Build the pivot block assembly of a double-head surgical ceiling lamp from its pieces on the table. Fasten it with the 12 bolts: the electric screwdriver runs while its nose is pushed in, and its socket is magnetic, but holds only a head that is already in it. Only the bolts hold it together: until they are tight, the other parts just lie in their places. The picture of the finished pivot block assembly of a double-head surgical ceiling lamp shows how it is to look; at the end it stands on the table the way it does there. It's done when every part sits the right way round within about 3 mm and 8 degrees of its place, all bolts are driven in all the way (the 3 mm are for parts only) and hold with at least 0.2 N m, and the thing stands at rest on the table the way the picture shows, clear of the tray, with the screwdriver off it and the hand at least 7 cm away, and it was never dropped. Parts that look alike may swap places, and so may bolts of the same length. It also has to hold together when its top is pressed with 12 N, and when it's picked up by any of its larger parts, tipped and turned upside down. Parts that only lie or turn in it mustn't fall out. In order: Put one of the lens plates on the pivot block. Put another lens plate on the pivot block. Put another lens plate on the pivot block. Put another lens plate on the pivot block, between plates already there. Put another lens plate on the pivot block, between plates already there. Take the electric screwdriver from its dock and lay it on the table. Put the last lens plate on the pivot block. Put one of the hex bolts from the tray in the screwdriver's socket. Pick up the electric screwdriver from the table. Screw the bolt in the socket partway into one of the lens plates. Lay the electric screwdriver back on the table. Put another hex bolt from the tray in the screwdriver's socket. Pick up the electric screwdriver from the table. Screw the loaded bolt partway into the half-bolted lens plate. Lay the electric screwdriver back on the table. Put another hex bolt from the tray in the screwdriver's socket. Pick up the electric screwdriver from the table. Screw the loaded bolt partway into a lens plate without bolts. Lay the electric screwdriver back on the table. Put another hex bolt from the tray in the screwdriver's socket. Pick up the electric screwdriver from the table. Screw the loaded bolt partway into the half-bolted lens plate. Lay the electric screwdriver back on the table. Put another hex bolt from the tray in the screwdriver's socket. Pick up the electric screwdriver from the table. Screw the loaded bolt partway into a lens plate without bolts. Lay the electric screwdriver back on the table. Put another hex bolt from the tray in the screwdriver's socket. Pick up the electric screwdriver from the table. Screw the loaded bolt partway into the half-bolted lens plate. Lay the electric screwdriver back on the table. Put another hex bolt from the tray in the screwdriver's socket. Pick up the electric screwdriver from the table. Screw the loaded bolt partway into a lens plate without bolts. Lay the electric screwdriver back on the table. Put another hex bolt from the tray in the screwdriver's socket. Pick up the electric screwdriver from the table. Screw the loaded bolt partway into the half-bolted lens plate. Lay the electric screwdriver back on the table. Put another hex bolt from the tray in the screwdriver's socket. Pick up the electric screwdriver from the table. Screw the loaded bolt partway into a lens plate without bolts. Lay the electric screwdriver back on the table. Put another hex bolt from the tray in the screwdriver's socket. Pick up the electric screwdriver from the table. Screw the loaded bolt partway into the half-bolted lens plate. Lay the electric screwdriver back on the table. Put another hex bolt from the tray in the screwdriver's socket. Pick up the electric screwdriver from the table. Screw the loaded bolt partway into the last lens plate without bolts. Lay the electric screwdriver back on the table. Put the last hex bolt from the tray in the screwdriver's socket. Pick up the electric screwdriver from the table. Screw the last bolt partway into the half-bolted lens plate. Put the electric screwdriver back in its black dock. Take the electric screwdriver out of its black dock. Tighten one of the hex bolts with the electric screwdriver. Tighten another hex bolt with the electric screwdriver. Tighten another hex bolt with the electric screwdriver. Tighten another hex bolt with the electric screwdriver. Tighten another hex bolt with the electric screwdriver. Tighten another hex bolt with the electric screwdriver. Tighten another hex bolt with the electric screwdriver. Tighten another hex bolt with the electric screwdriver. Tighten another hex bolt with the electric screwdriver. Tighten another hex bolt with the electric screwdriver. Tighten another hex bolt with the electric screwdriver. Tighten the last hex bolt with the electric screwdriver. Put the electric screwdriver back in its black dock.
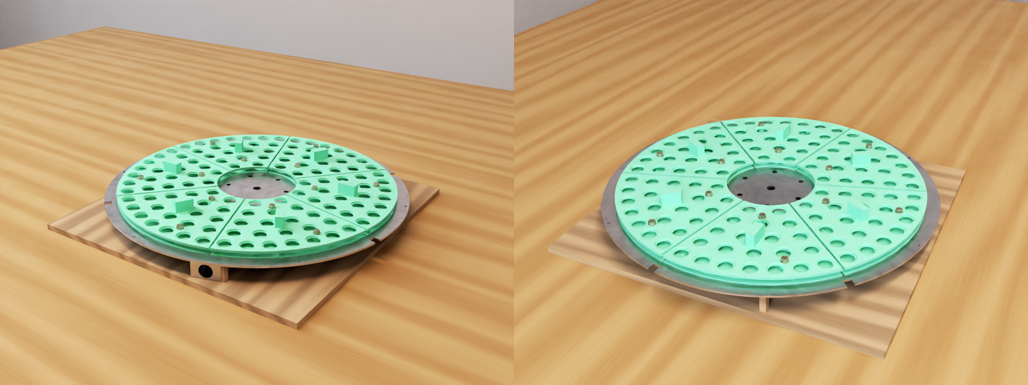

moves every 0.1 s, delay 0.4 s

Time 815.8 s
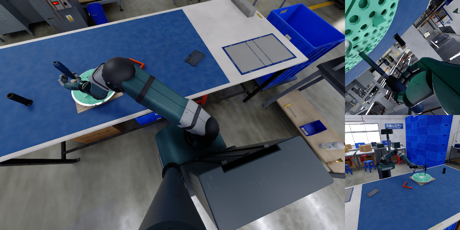C569 R353631365451495587413502451024t515528624i521567625m504567624e462567308

hold
hold
hold
hold
hold
